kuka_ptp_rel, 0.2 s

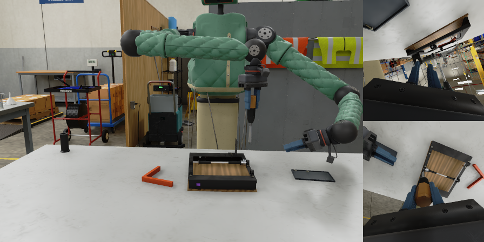R joints 87 18 -93 99 -94 86 -133, 717 118 291, 0 0 -100, 58 -82 0, 31. L joints 34 51 -47 89 125 -77 55, 709 269 120, -24 -88 -40, 74 -44 52, 20. Torso joints 781. Camera 1870 -38 475, -97 -10 -21, -10 99 0

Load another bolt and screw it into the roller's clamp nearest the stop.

R: PTP_REL {A1 -0.20, A2 4.20, A3 0.18, A4 2.00, A5 0.33, A6 0.03, A7 3.18}
R: GRIP(20.7)
L: PTP_REL {A1 -0.17, A2 1.21, A3 0.31, A4 1.86, A5 -4.25, A6 0.19, A7 -13.04}
L: GRIP(23.6)
